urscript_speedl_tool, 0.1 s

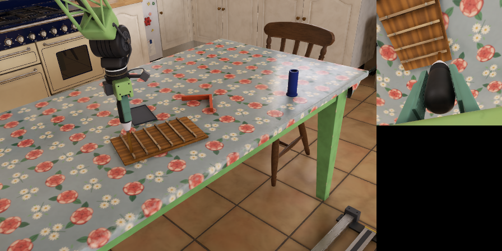R -231 483 912, 1 100 1, 44 1 -90, 36. Base. Camera 633, -4 50 87, 100 7 0

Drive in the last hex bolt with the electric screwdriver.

speedl(in_tool([0.000, 0.000, 0.000, 0.00, 0.00, 0.00]), a=5)
rq_move(255)
set_base([0.000, 0.000, 0.00])
